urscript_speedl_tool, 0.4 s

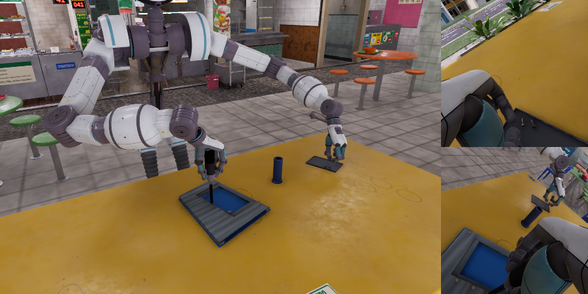R -51 539 958, -3 100 -4, 76 5 65, 23, tips 19 31 152, 33 71 153, 9 77 154. L 506 666 1271, -11 99 -5, -24 2 97, 1, tips 24 -43 133, 27 -73 135, 9 -55 93. Base. Camera 1458, -1 42 91, 100 3 0

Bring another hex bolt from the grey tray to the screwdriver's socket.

speedl(in_tool([0.002, 0.005, 0.005, 0.00, 0.00, 0.00]), a=5) # right
rq_move(238) # right
set_thumb([0.000, 0.000, 0.000]) # right
set_index([0.000, 0.000, 0.000]) # right
set_middle([0.000, 0.000, 0.000]) # right
speedl(in_tool([0.000, 0.000, 0.000, 0.00, 0.00, 0.00]), a=5) # left
rq_move(254) # left
set_thumb([0.000, 0.000, 0.000]) # left
set_index([0.000, 0.000, 0.000]) # left
set_middle([0.000, 0.000, 0.000]) # left
set_base([0.000, 0.000, 0.000])
